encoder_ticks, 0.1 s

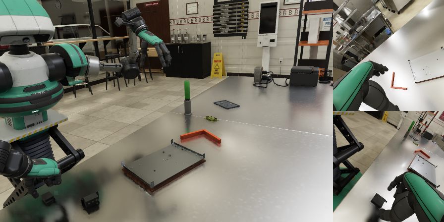R joints 71 69 -77 107 118 -66 -58, 394 -187 53, -23 6 -97, 3 100 6, 31, tips 15 15 124, 15 79 125, 7 43 74, -10 41 66, -21 39 60. L joints 65 63 -11 118 70 -109 31, 462 322 352, 0 0 -100, -100 0 0, 96, tips 15 12 123, 21 -106 124, 4 -106 125, -13 -107 122, -28 -104 102. Torso joints 203. Base. Camera 1054 -490 484, -52 79 -32, 84 54 -6
2858,2828,1171,3267,3389,1300,1384,31,15,15,124,15,79,125,7,43,74,-10,41,66,-21,39,60,2784,2760,1921,3390,2843,809,2406,96,15,12,123,21,-106,124,4,-106,125,-13,-107,122,-28,-104,102,203,0,0,2048

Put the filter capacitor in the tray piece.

2849,2798,1186,3231,3414,1227,1235,31,15,14,124,15,79,125,7,44,73,-10,41,65,-21,39,60,2784,2760,1921,3390,2843,809,2406,96,15,12,123,21,-106,124,4,-106,125,-13,-107,122,-28,-104,102,203,0,0,2048
